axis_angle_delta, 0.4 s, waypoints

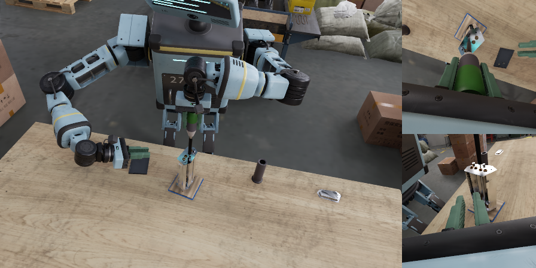R 408 -161 195, -33 91 -25, 94 34 0, 16. L 392 -1 330, 0 0 -100, -3 -100 0, 36. Base. Camera 1179 -15 1007, -74 5 -67, -1 100 8

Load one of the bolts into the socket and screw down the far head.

right position: 0.0 0.0 0.0
left position: -0.1 0.0 -0.4; gripper: 2.7
